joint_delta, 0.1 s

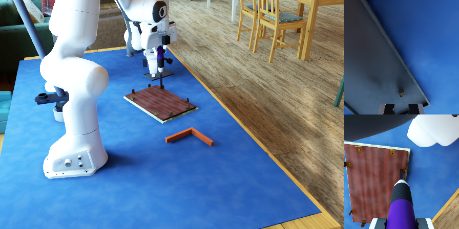R joints 37 19 12 112 -4 49 -66, 467 101 213, -1 1 -100, 89 45 0, 31. L joints 16 20 -4 150 11 9 -9, 471 287 28, 0 0 -100, -20 -98 0, 15. Camera 60 -1442 758, 25 84 -49, 96 -29 -2

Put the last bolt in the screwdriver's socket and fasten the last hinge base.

R501500499501498499502469 L499504501499502497501496
